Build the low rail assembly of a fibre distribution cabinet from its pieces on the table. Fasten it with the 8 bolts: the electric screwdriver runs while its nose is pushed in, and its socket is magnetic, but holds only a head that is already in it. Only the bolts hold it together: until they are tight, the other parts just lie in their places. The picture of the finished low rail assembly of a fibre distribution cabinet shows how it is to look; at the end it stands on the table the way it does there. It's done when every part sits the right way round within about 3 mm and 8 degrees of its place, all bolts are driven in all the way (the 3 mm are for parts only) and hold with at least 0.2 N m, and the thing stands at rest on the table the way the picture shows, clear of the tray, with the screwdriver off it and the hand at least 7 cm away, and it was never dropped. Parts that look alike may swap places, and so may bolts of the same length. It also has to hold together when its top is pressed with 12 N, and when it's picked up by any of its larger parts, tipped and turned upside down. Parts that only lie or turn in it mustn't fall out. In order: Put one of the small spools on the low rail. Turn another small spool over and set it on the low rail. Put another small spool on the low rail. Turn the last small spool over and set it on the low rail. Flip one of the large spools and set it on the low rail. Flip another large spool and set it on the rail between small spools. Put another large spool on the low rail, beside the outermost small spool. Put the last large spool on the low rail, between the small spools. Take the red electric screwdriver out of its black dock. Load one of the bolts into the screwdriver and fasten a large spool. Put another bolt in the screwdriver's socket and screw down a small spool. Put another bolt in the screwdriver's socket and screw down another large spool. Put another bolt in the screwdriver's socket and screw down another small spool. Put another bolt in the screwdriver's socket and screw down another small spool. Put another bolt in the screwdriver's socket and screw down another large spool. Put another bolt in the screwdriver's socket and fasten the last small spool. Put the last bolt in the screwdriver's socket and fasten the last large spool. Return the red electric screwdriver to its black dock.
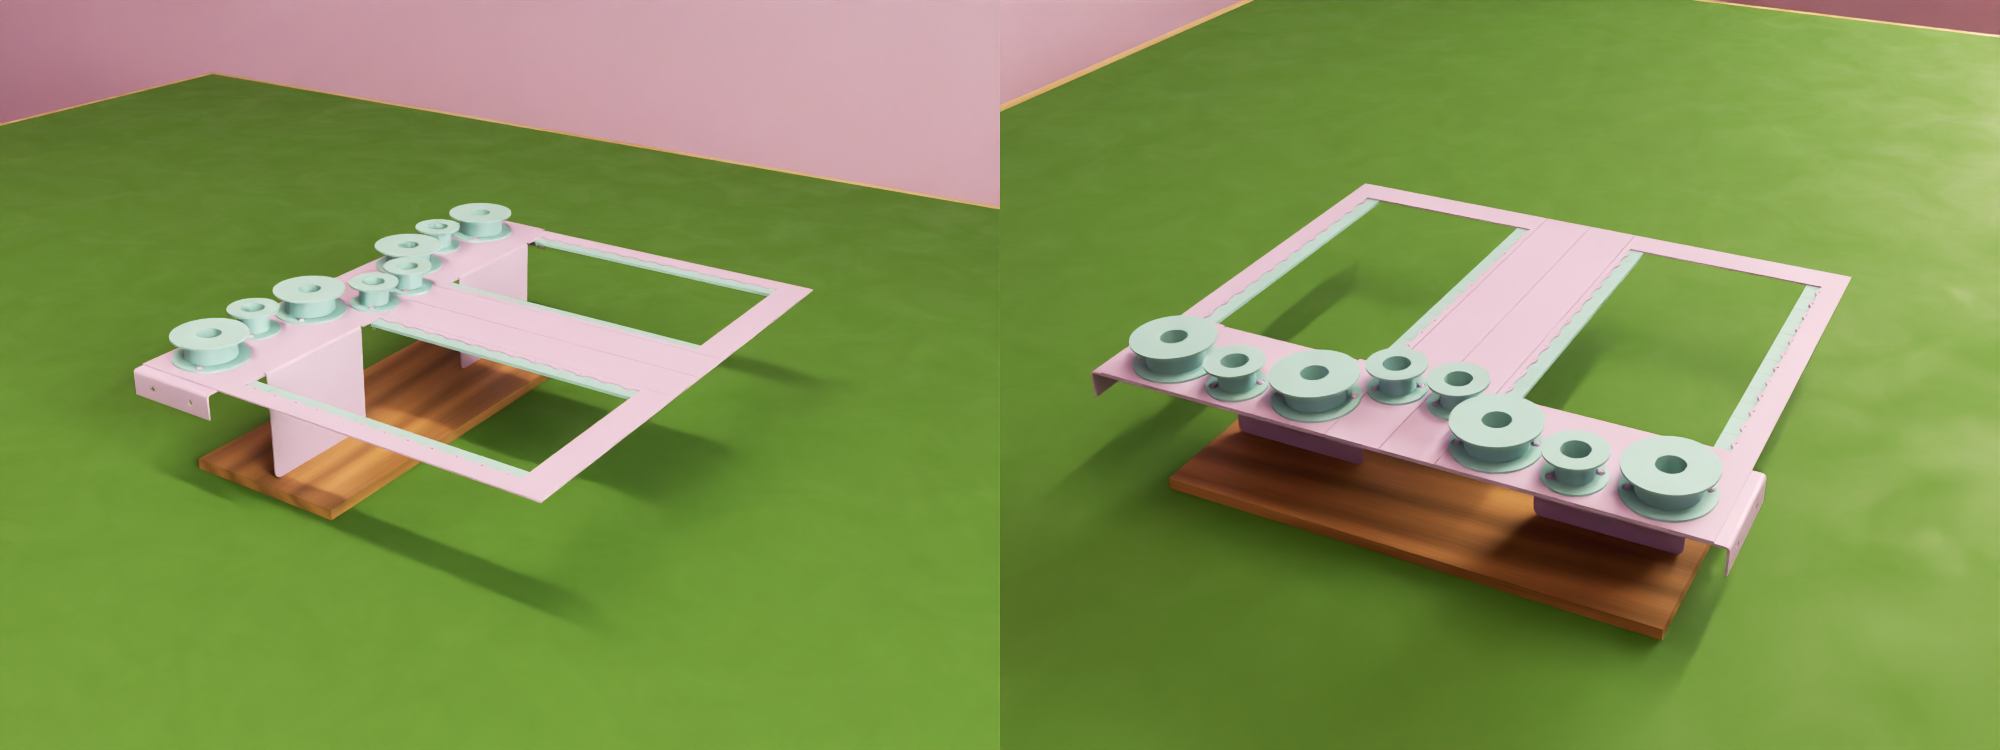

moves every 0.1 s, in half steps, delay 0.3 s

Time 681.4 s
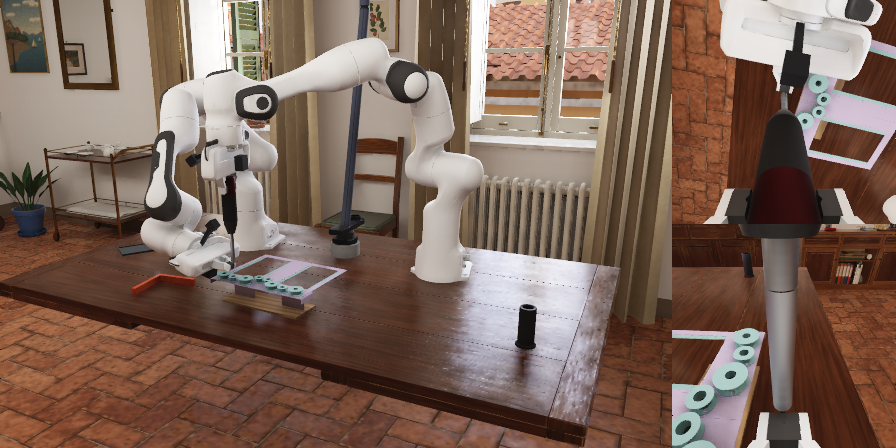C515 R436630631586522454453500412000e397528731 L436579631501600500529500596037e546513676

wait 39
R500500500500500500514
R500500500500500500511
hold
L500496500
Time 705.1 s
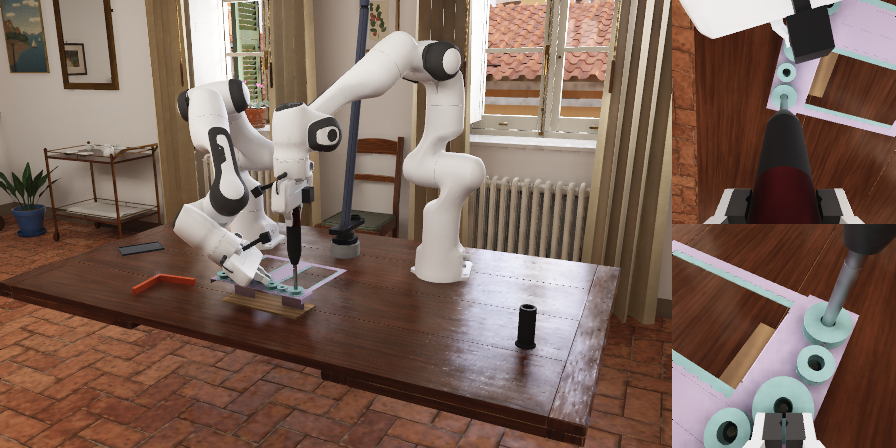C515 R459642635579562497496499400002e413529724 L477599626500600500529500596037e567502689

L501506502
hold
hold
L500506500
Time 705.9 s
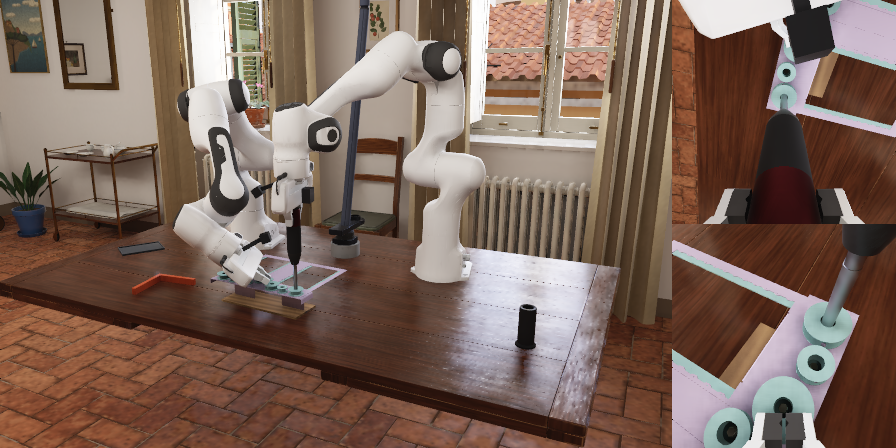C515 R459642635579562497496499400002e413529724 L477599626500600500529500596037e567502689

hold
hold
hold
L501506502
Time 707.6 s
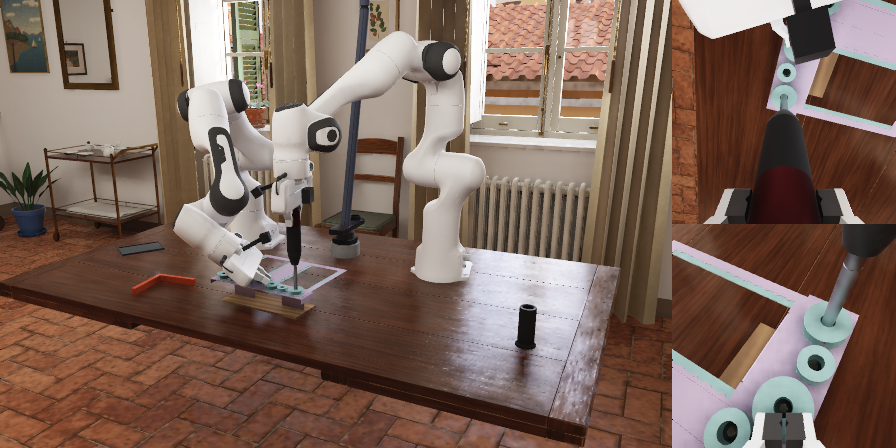C515 R459642635579562497496499400002e413529724 L477599626500600500529500596037e567502689

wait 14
L500504500
L501500502
L501492502
L501486502
L502478499
L505468497
L517472493
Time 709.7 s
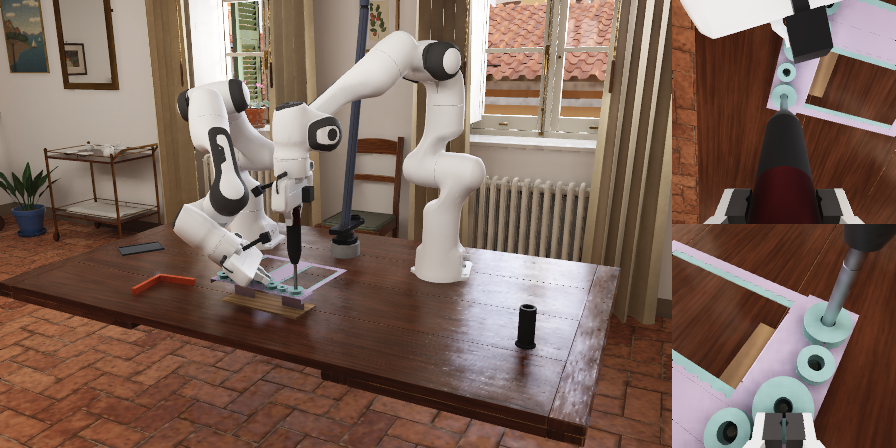C515 R459642635579562497496499400002e413529724 L477598626500600499529501596037e568501690

R500504500 L532476490
R498500501 L554480483
R498496501 L571486476
R498490501 L587492472
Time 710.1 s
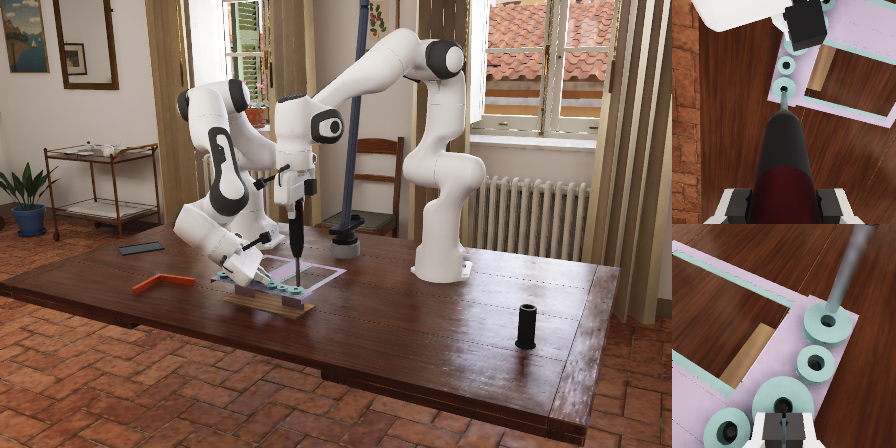C515 R459642635579562497496499400002e413530724 L481593625500600500529500596037e571501693

R496484501 L597494473
R491482504 L602492472
R486484505 L602492469
R478482515501500504500 L602492469
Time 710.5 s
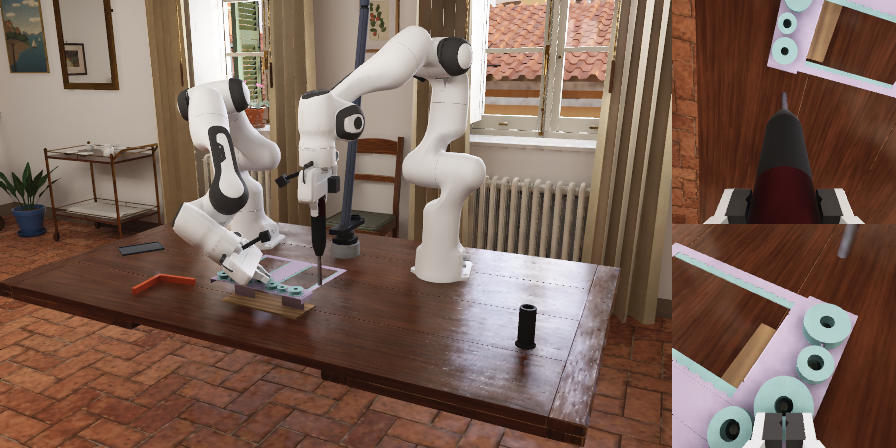C515 R458640636578562497496499400002e413528725 L499591619500600500529500596037e578499700

R470482530500500507500 L601490468
R459478547501500512500 L601490468e531502518
R449480561501500516500 L604490468502498499500
R442478568501498519500 L602490469
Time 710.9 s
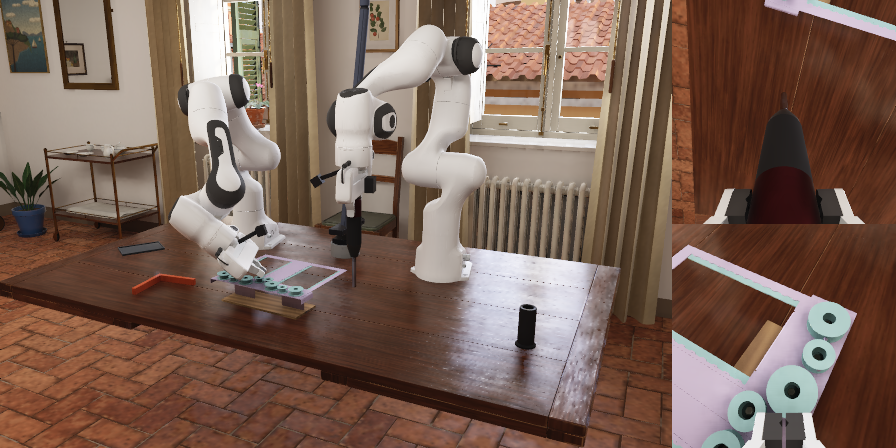C515 R454636639577564497496499400002e413524729 L521590612500600500529500596037e585499706

R438482573502498521500 L600488469499496498500
R438480576501500523500 L596488467
R440480579501500523500 L593488466
R441478581502498521500 L593488466500498500500
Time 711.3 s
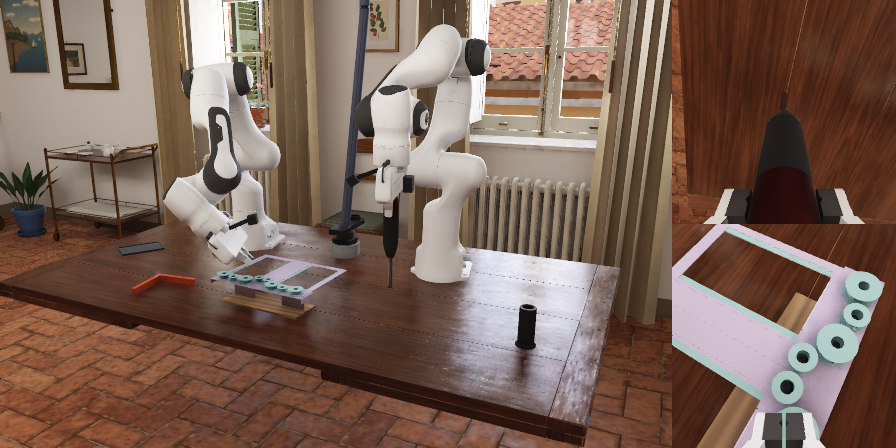C515 R442632653568573497496499400002e415513741 L543589606500600500528500596037e590499709

R445478583503498519500 L596488467
R444478581502498518500 L598492467500496500500
R446480580502498513500 L600496469
R443480580501500509500 L601498470499498498500
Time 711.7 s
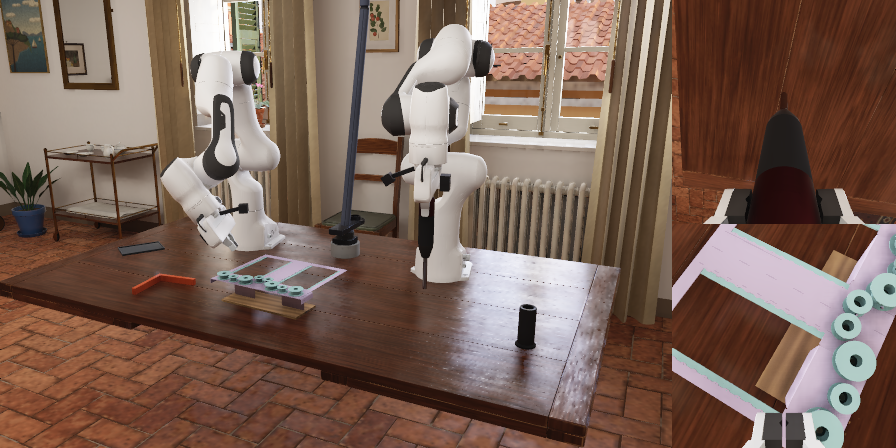C515 R430627670556583497496499400002e419505757 L563587599499600500527500596037e592500710

R446478580502500506500 L601496470499498498500
R448480574 L602496469
R452482564 L604492468499496498500
R460486549 L601492468
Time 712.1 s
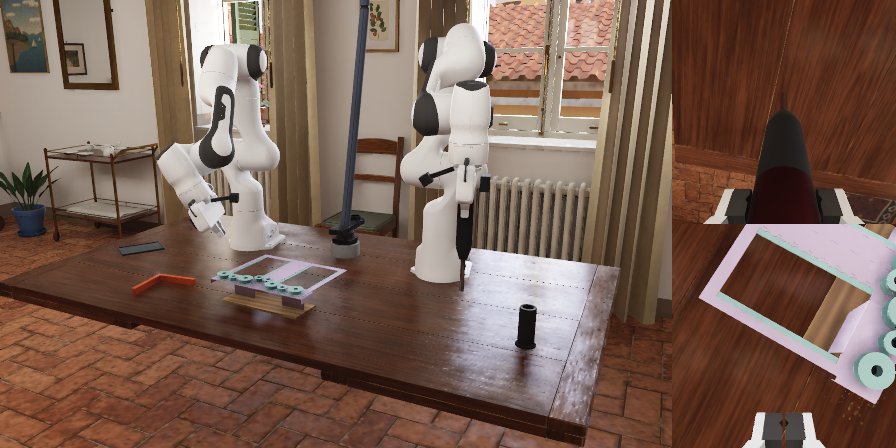C515 R416622690550587497496498400002e423500773 L587586591500600501525500597037e593500707

R474490532 L594492468
R485496517 L577498472500498500500
R493498507 L558502478
L536506485
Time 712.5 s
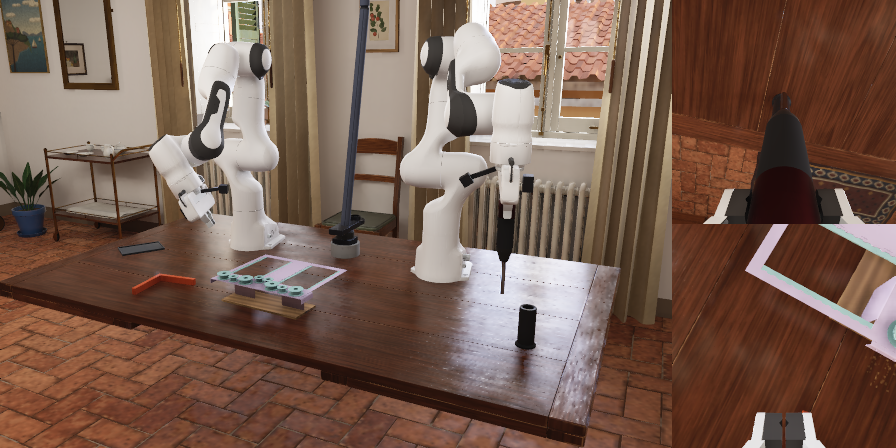C515 R409620699550587497496499400002e426499782 L608585585500600500524500597037e593499700

L519506492
L506504498
L501504502
hold
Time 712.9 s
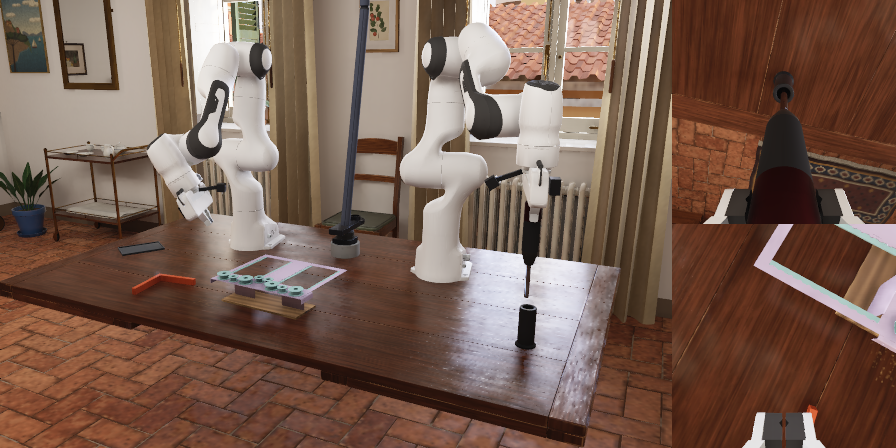C515 R409620699550587497496499400002e426499782 L615587582499600500523500597037e593500695

hold
hold
hold
hold
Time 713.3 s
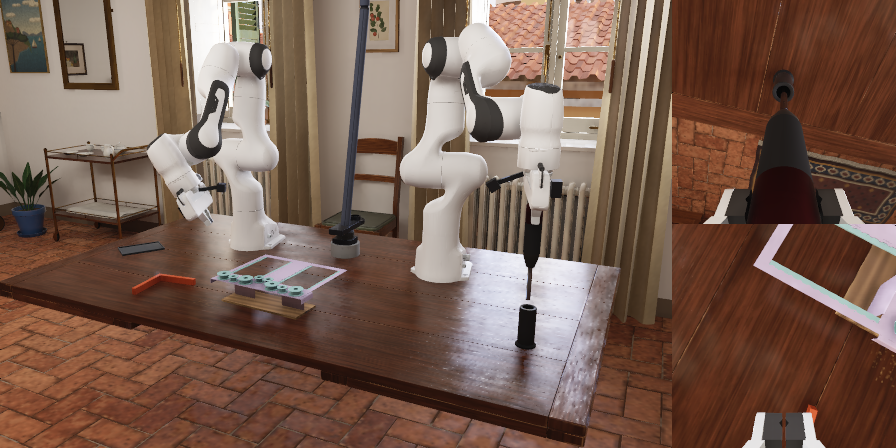C515 R409620699550587498497499400002e426499782 L615588582500600500523500597037e593500695

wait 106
L502498499
L502506499
L502516499
L502530499
L502540499
L501550502
L499554503
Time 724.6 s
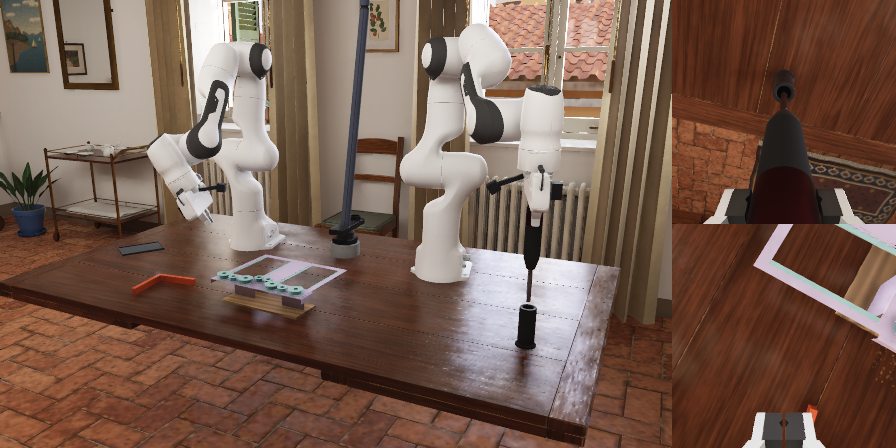C515 R409620699550587498496499400002e426499782 L615591582500600500523500597037e592500693

L500554500
L500552500
L500544500
L500536500
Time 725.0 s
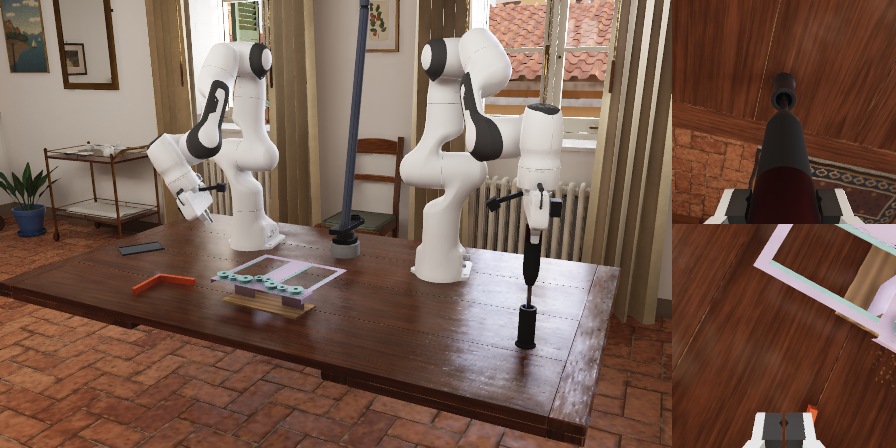C515 R409620699550587498496499400002e426499782 L615602582499600500523500597037e591500687

L500526500
L500516500
L500510500
L500508500
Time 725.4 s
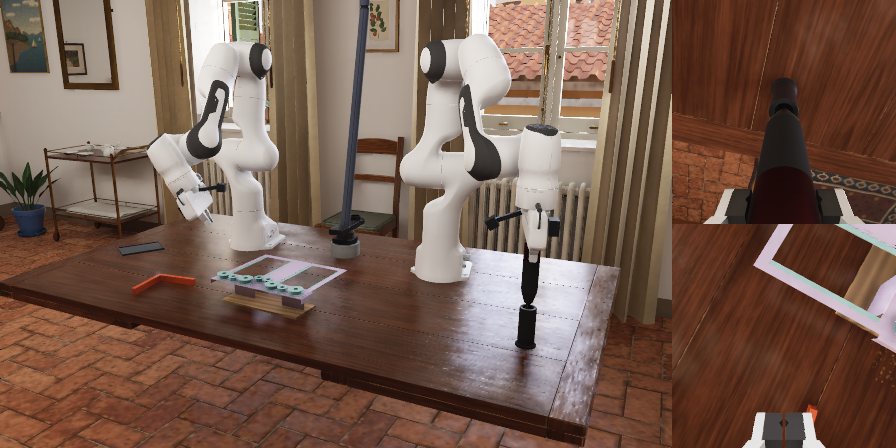C515 R409620699550587498497499400002e426499782 L615611582500600500523500597037e590501682

L500506500
L500506500500500500529
hold
hold
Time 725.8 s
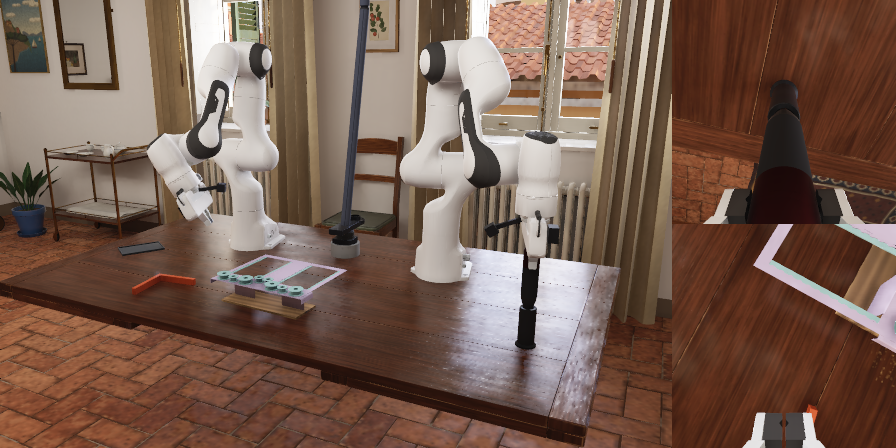C515 R409620699550587498496499400002e426499782 L615614582499600500523500597037e589502680

hold
hold
hold
hold
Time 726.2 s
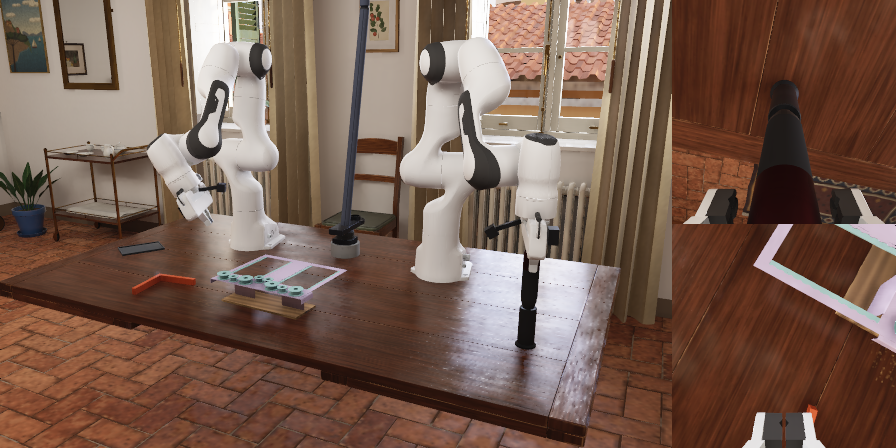C515 R409620699550587498497499400002e426499782 L615614582500600500523500597066e589502680

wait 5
L500498500
L498492501
L497482499
L499472498
L500462500
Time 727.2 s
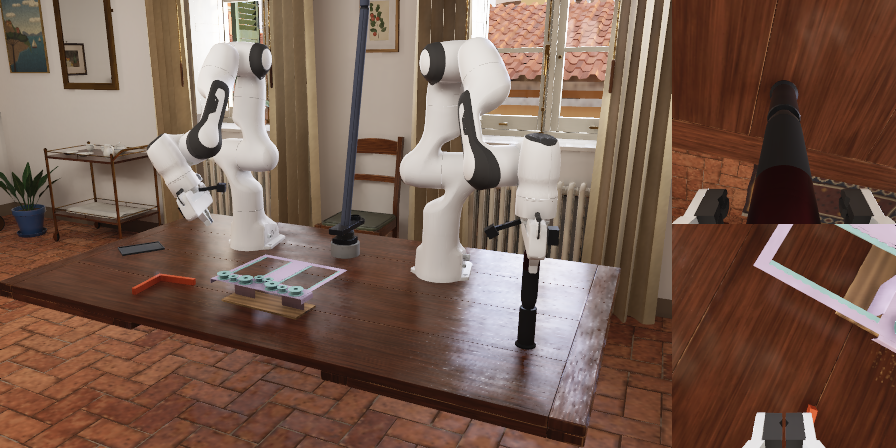C515 R409620699550587498497499400002e426499782 L615614582499600500523500597066e589502681

L501452502
L500446500
L499448498
L497458499
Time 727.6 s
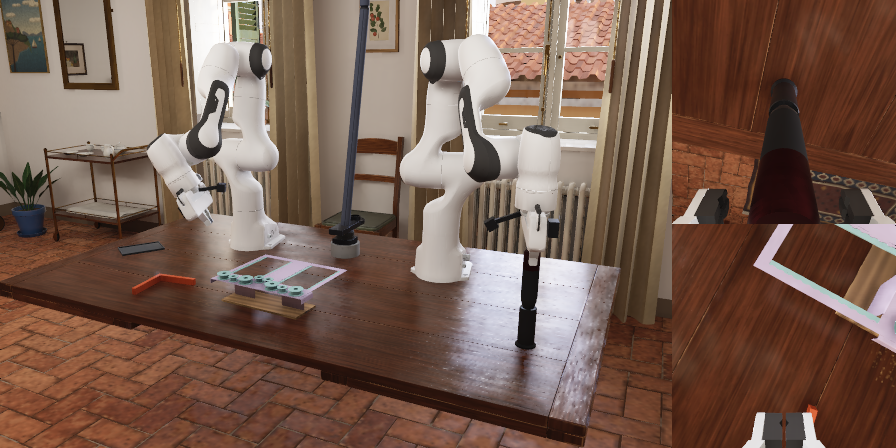C515 R409620699550587498496499400002e426499782 L615608582500600500523500597066e591501686

L500470500
L502482499
hold
hold
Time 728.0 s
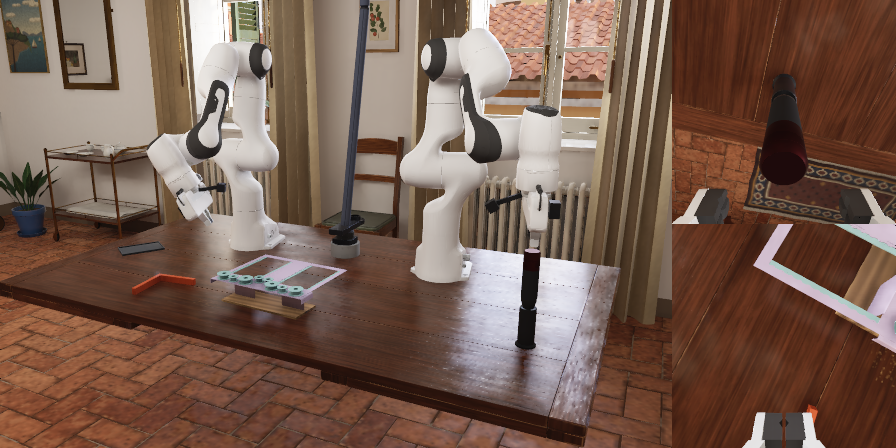C515 R409620699550587498496499400002e426499782 L615598582500600500523500597066e592500691

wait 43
R500500500500500500540
R500500500500500500540
R500500500500500500540
R500500500500500500540
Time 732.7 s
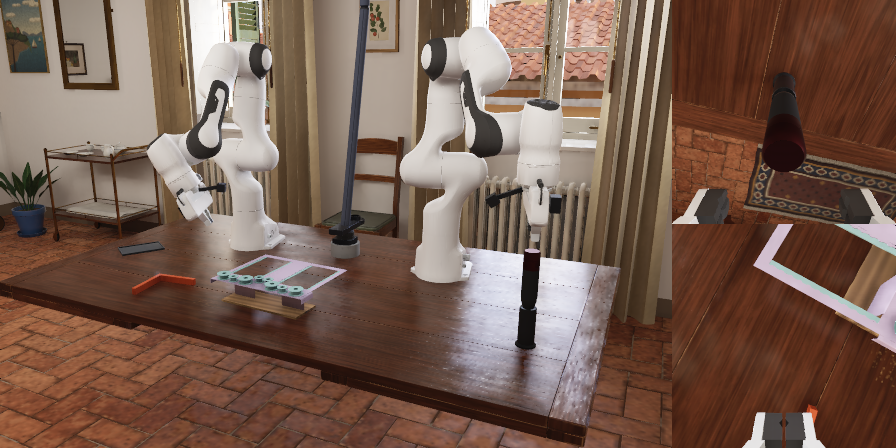C515 R409620699550587498497499400002e426499782 L615596582500600500523500597066e592500691

R500500500500500500539
hold
hold
hold
